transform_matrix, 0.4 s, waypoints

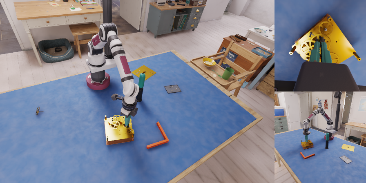R 467 -18 104, 0 0 -100, 45 -89 0, 2. Camera 864 -286 812, -57 43 -70, 51 85 11
matrix: 0.894 0.449 0.004 0.467 0.449 -0.894 -0.002 -0.018 0.003 0.003 -1.000 0.104; gripper: 0.002

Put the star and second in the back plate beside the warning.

matrix: 0.886 0.463 0.006 0.468 0.463 -0.886 -0.002 -0.018 0.005 0.004 -1.000 0.093; gripper: 0.000
